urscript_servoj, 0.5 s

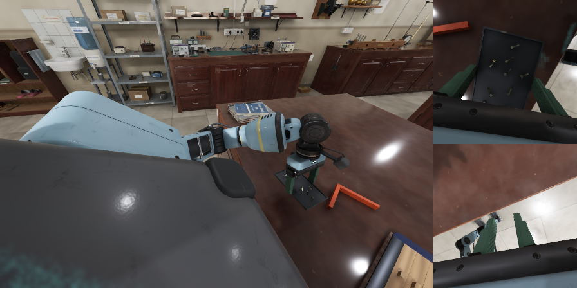R joints 51 116 -35 136 -80 66 -129, 300 -440 155, 0 -1 -100, -34 -94 1, 31. L joints 78 43 -40 100 74 -102 -44, 523 247 103, 2 -26 -97, -100 -5 0, 96. Torso joints 382. Base. Head 70 41. Camera 153 80 533, 26 71 -66, 94 -34 0
servoj([0.8927, 2.0224, -0.6110, 2.3702, -1.3965, 1.1574, -2.2494]) # right
rq_move(184) # right
servoj([1.3575, 0.7426, -0.6950, 1.7519, 1.2918, -1.7771, -0.7739]) # left
rq_move(33) # left
set_torso([0.382])
set_base([0.000, 0.000, 0.0000])
set_head([1.2206, 0.7141])

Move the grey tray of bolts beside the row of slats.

servoj([0.8947, 2.0246, -0.6140, 2.3723, -1.3964, 1.1548, -2.2496]) # right
servoj([1.4118, 0.5419, -0.8192, 1.6356, 1.2179, -1.7612, -0.8960]) # left
rq_move(56) # left
set_base([0.000, 0.000, -0.0001])
